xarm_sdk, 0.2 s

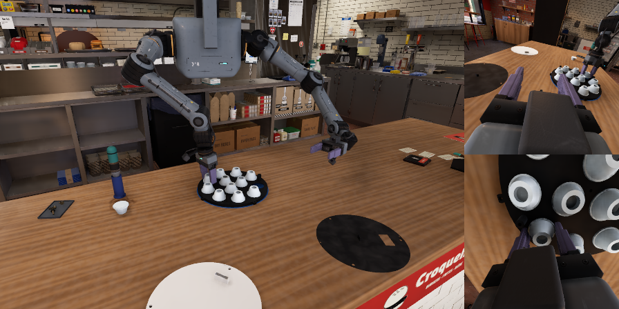R 396 -65 32, -5 9 -99, 89 45 0, 54. L 529 383 168, 48 -88 0, -88 -48 0, 72. Base. Camera 1487 -199 597, -90 20 -38, 21 98 0
right.set_servo_cartesian([395.9, -65.5, 32.1, -179.7, -6.2, 116.9])
right.set_gripper_position(485)
left.set_servo_cartesian([529.1, 382.8, 167.6, -75.7, -89.8, -165.4])
left.set_gripper_position(647)
base.move(0.0, 0.0, 0.0)

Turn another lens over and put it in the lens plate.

right.set_servo_cartesian([396.2, -65.9, 30.3, -179.8, -6.2, 117.0])
right.set_gripper_position(339)
left.set_servo_cartesian([529.3, 382.7, 167.6, -72.4, -89.8, -168.8])
left.set_gripper_position(650)
base.move(-0.1, 0.0, 0.0)
